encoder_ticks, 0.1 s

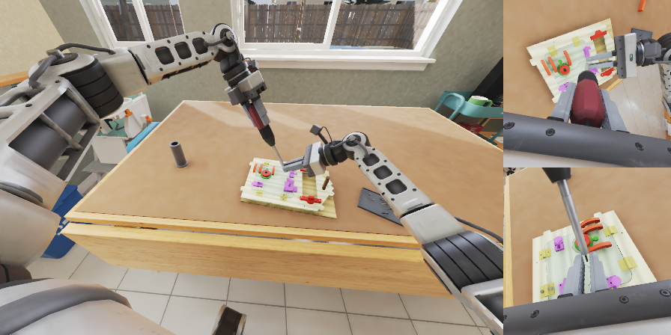R joints 57 8 -47 54 -91 70 -64, 561 57 77, 0 81 -59, 100 -1 -2, 10. L joints 99 36 -91 65 -59 82 5, 559 157 230, 1 -50 -87, -42 -79 45, 34. Torso joints 339. Base. Head 20 42. Camera 119 28 459, 70 25 -67, 34 -94 0
2702,2134,1514,2664,1017,2844,1317,10,3180,2460,1010,2791,1373,2982,2102,34,339,0,0,2048,2271,2525

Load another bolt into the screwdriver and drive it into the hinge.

2696,2162,1517,2710,1020,2853,1342,10,3198,2466,1014,2790,1374,3003,2106,0,339,0,0,2048,2271,2525
